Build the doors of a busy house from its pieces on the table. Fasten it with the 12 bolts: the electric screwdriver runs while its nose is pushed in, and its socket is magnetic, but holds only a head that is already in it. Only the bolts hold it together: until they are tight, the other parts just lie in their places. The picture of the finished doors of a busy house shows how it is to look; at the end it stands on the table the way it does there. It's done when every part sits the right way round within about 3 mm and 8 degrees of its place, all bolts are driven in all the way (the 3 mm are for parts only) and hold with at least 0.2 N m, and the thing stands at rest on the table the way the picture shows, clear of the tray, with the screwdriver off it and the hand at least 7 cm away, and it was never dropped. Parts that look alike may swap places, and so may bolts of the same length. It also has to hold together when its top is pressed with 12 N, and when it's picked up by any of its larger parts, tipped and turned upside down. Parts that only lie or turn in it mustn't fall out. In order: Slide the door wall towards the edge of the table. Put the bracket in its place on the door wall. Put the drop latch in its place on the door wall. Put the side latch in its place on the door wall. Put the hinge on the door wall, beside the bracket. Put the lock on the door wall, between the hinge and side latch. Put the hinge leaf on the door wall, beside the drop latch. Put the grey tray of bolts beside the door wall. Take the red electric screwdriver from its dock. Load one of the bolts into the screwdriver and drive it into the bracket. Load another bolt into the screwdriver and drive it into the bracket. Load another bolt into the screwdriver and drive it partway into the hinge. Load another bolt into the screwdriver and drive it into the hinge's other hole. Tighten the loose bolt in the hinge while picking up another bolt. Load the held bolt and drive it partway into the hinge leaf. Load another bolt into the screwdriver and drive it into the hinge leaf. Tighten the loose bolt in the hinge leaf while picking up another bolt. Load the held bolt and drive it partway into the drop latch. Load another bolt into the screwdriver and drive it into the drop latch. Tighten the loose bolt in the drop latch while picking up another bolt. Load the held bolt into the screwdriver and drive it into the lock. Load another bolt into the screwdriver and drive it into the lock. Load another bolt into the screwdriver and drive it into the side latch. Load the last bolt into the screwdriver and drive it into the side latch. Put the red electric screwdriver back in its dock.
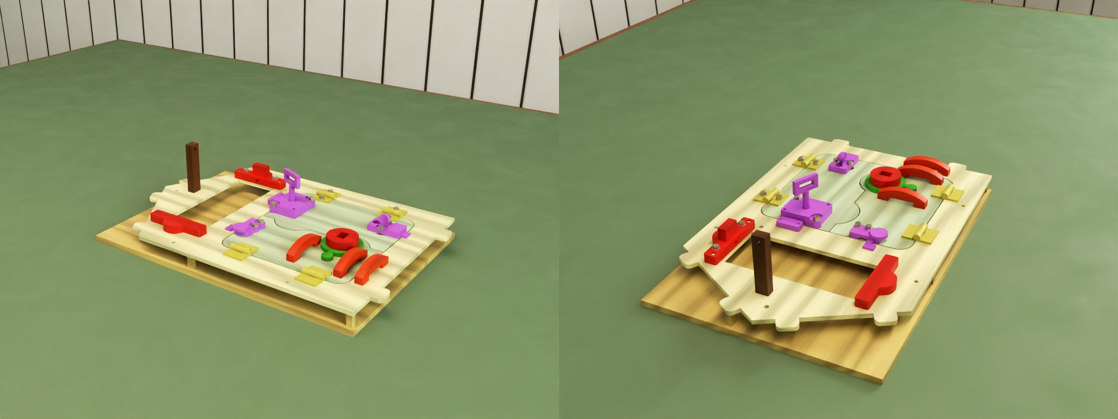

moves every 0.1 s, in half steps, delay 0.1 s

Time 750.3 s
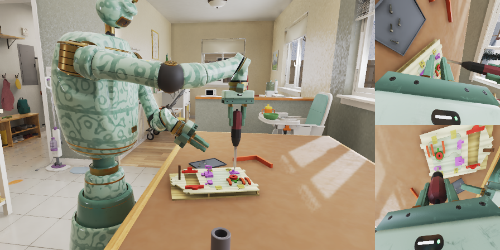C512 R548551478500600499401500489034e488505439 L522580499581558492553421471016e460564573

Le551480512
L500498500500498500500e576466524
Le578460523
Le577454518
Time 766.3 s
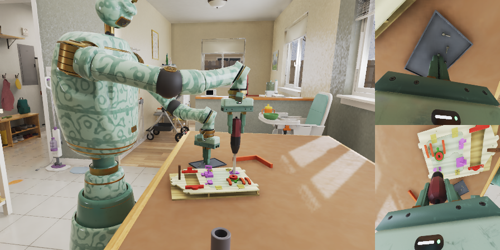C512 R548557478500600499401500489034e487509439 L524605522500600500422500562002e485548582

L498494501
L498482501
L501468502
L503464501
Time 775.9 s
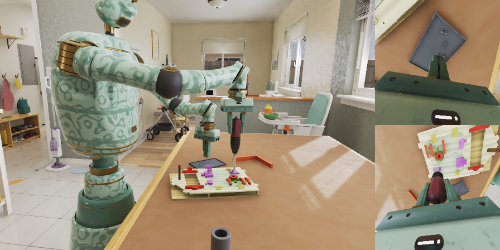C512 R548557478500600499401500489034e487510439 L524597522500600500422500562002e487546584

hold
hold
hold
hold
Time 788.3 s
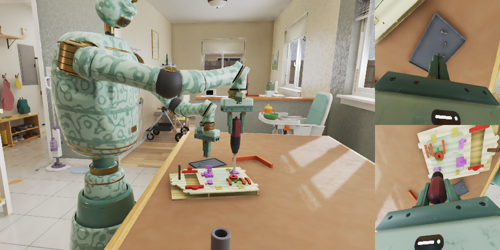C512 R548557478500600499401500489034e487510439 L524597522500600500422500562002e487546584

L499496498500502500500
L500488493501510497500
L501484487502526496500
L501484480504552492500
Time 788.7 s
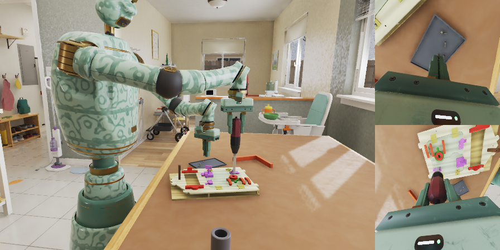C512 R548557478500600499401500489034e487510439 L524595521501600500425501566002e487546583

L502488477508576490500
L503492476511590488500
L504496478515594487500
L504496478517596486500
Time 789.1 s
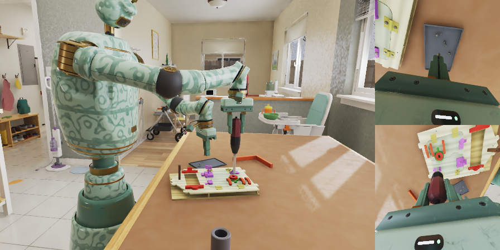C512 R548557478500600499401500489034e487510439 L525593516512599504479498598002e489544580

L504496478518596488500
L504496478521598488500
L504496478524596489500
L504494478527596489500
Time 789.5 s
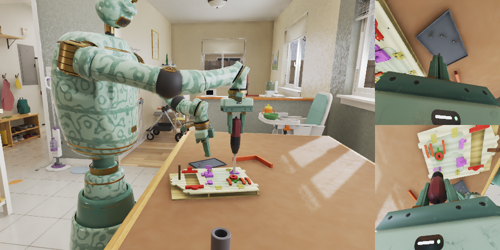C512 R548557478500600499401500489034e487510439 L526592511524597506546483587002e491542577

L504494478529594490500
L504494478531594489500
L503496476534592489500
L504496478535592488500
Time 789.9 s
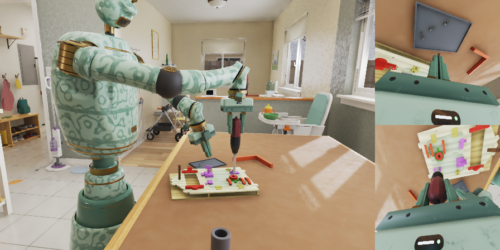C512 R548557478500600499401500489034e487510439 L526591507537593507586463534002e494538574

L504496478538590489500
L504494478543590488500
L503494476544588487500
L505494475546588486500
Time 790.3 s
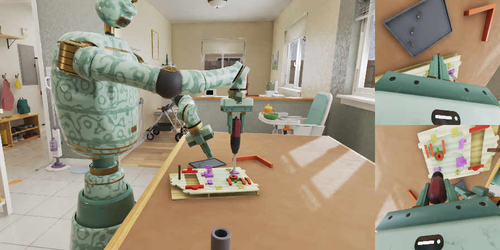C512 R548557478500600499401500489034e487510439 L527590502549587506582456464002e497534571

L506496477549586487500
L504494478552584487500e518466476
L502494477553582486500
L503494476552578484500
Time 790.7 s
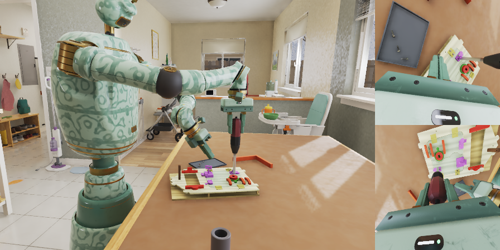C512 R548557478500600499401500489034e487510439 L528589497561579503539473412002e500528566

L505500479549570487500
L515510483538552489500
L524522489526532492500
L530530494511516495500
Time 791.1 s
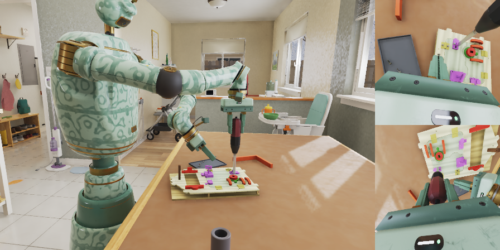C512 R548557478500600499401500489034e487510439 L530592494568574500501499400002e501524561

L529532500
L518530502
L508524502
L502520499
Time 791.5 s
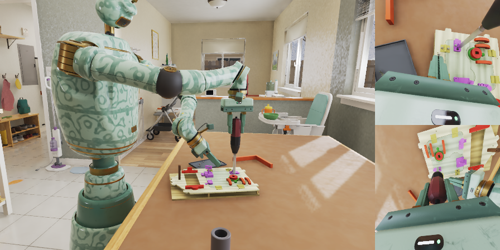C512 R548557478500600499401500489034e487510439 L535597494568573499498500400002e500526560

L502516499
L500512500
L500514500
hold
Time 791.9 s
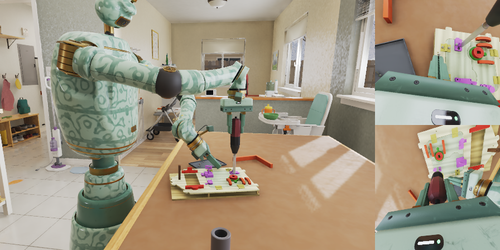C512 R548557478501600498401500489034e487510439 L535598493569572498498500400002e499527559

L500514500501500504500
hold
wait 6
R500504500
R501498497
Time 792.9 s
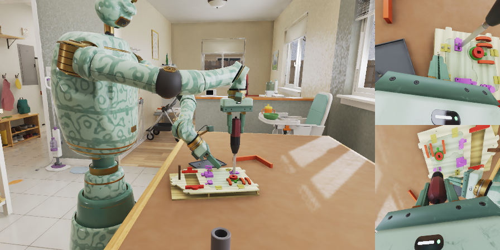C512 R548557478501600498401500489034e487510439 L535599493569572499498500400002e499527559

R501488497
R501480497
R500474500
R501474502
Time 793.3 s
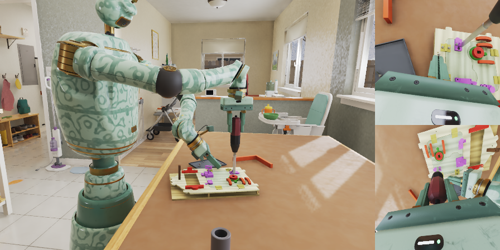C512 R548556478500600499401500489034e487509438 L535599493569572499498500400002e499527559

R501484502
R501492502
R499498510
R499500517
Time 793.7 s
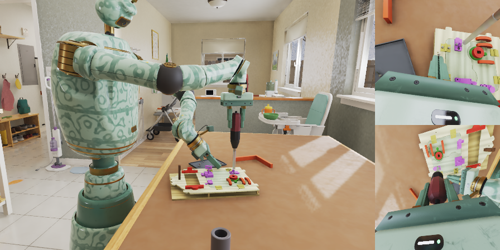C512 R547552479500600499401500489034e487507439 L535599493569572499498500400002e499527559

R498500518
R498500516
hold
hold
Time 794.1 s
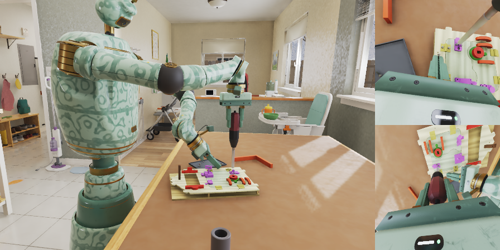C512 R547552482500600499401500489034e488507441 L535599493569572499498500400002e499527559

R502498499
hold
hold
hold
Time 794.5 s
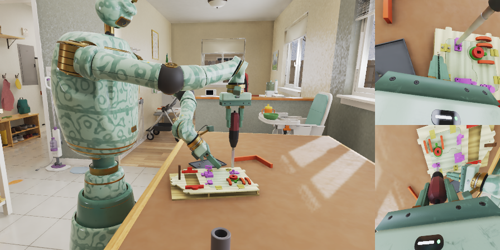C512 R547552482500600499401500489034e488507441 L535599493569572499498500400002e499527559

hold
hold
hold
hold
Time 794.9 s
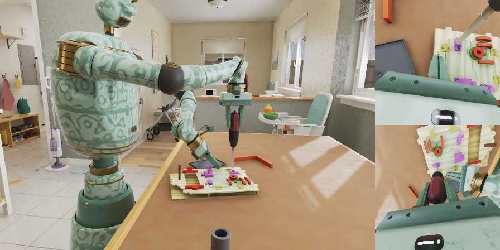C512 R547552482500600499401500489034e488507441 L535599493569572499498500400002e499527559

hold
R502500499
R503502498
R503502498
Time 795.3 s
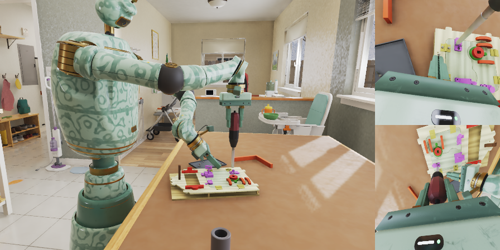C512 R547552482500600499401500489034e488507441 L535599493569572499498500400002e499527559

R503502498
R502504499
hold
hold
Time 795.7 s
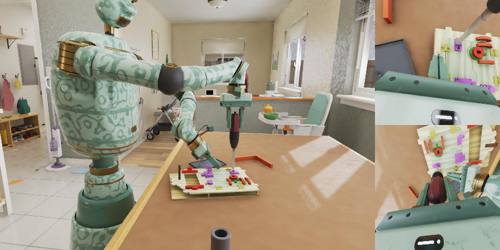C512 R547553482500600499401500489034e488507441 L535599493569572499498500400002e499527559

hold
hold
hold
hold
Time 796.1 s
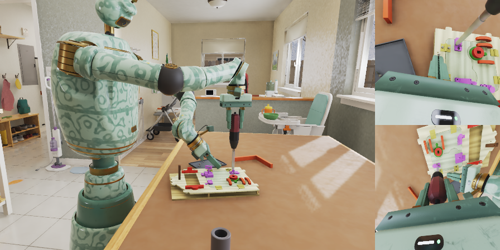C512 R547554482500600499401500489034e488507441 L535599493569572499498500400002e499527559

hold
hold
hold
R502500499
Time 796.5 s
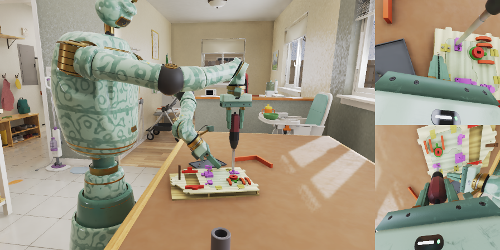C512 R547554482500600499401500489034e488507441 L535599493569572499498500400002e499527559

hold
R503500501
R503502501
R501506502
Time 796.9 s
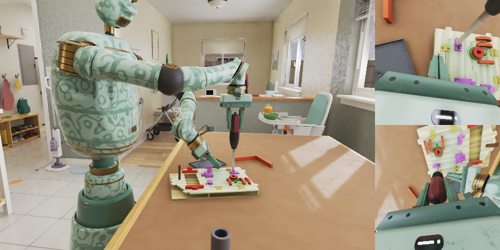C512 R548554482500600499401500489034e488507442 L535599493569572499498500400002e499527559

R500508500
R502506499
hold
hold
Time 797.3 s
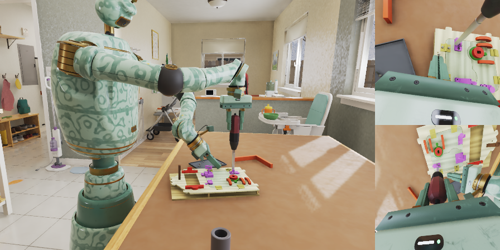C512 R548555482500600499401500489034e488508442 L535599493569572499498500400002e499527559

R502504499
hold
hold
hold
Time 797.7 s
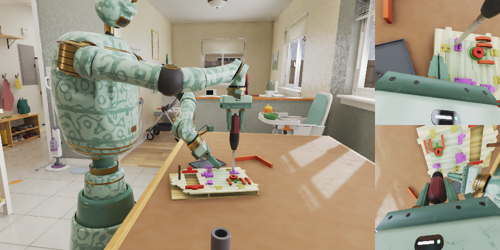C512 R548555482500600499401500489034e488508442 L535599493569572499498500400002e499527559

hold
hold
hold
hold
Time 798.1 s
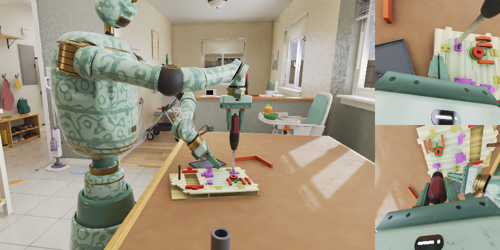C512 R548555482500600499401500489034e488508442 L535599493569572499498500400002e499527559

hold
R502506499
R502508499
R502508499
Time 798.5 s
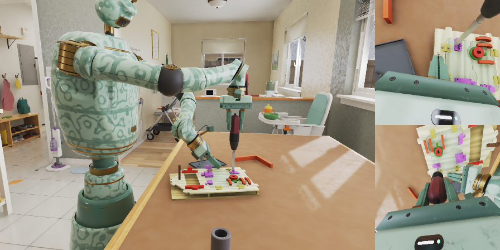C512 R548555482500600499401500489034e488508442 L535599493569572499498500400002e499527559

R502508499
R501508497
hold
R499510498
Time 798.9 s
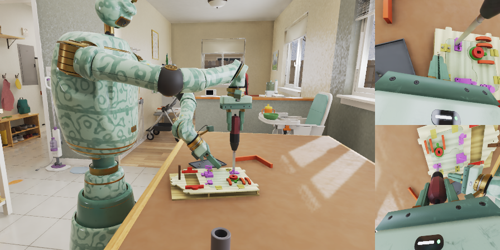C512 R548556482501600498401501489034e487508442 L535599493569572499498500400002e499527559

hold
hold
hold
hold
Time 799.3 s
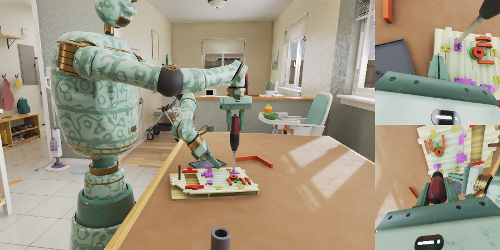C512 R548556482501600498401501489034e487509441 L535599493569572499498500400002e499527559

R499510498
hold
hold
R497512499
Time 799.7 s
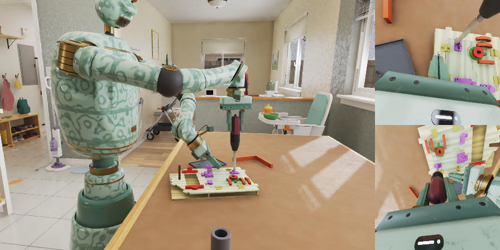C512 R548556482502600499401502489034e487509441 L535599493569572499498500400002e499527559

hold
hold
R498510497
hold
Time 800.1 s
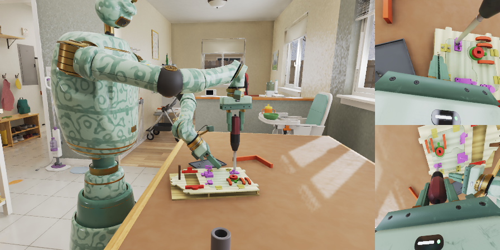C512 R548556482502600499401502489034e487509441 L535599493569572499498500400002e499527559

hold
R496506501
R496510501
hold
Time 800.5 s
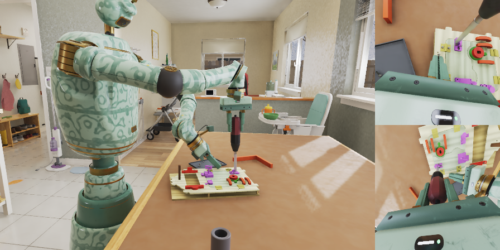C512 R548556482503600499401503489034e487509441 L535599493569572499498500400002e499527559

R496510498
hold
hold
hold
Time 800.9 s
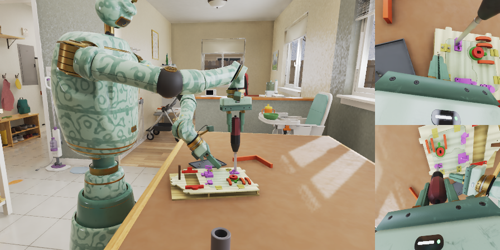C512 R548557482503600499401503489034e487510441 L535599493569572499498500400002e499527559

hold
hold
R496510501
hold
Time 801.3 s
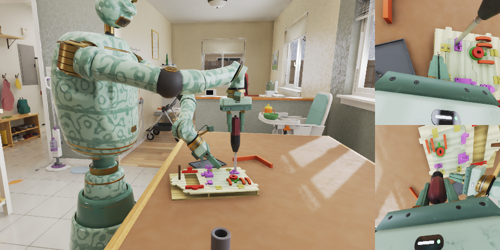C512 R548557482503600499401503489034e487510441 L535599493569572499498500400002e499527559

R494512499
hold
hold
hold
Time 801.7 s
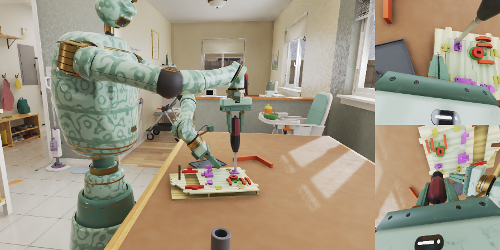C512 R548557482503600499401503489034e487510441 L535599493569572499498500400002e499527559

hold
R497512499
hold
hold
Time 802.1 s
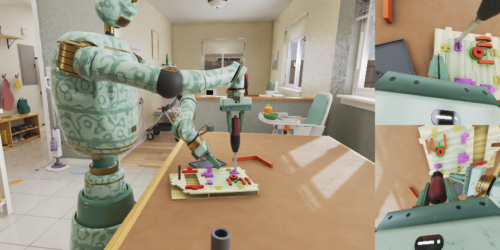C512 R548557482503600499401503489034e487510441 L535599493569572499498500400002e499527559

hold
hold
hold
hold
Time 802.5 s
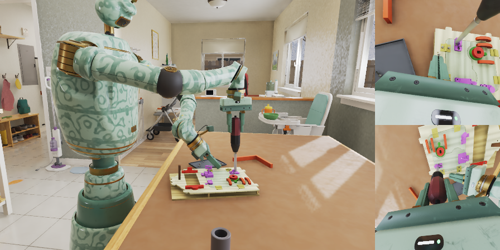C512 R548557482503600499401503489034e487510441 L535599493569572499498500400002e499527559

hold
hold
hold
hold
